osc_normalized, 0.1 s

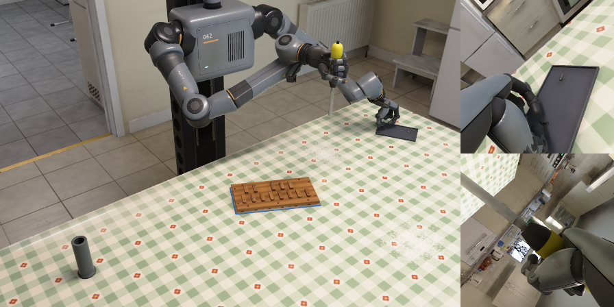R 635 90 386, 93 -36 -1, 36 93 -1, 0, tips 38 58 105, 24 37 71, 6 36 70, -12 33 64. L 478 511 20, 0 -1 -100, 0 -100 1, 3, tips 17 -33 107, 25 -60 109, 6 -44 74, -13 -40 66. Base. Camera 1553 -823 950, -72 43 -55, 52 86 -2

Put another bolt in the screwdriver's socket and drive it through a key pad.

[0.000, 0.000, 0.000, 0.000, 0.000, 0.000, 1.00, 0.000, 0.000, 0.000, 0.000, 0.000, 0.000, 0.000, 0.000, -0.006, 0.000, 0.000, 0.000, 0.021, 0.016, 0.074, 0.000, 0.001, -0.062, 0.94, 0.000, 0.000, 0.000, 0.000, 0.000, 0.000, 0.000, 0.000, 0.000, 0.000, 0.000, 0.000, 0.000, 0.000, 0.000]
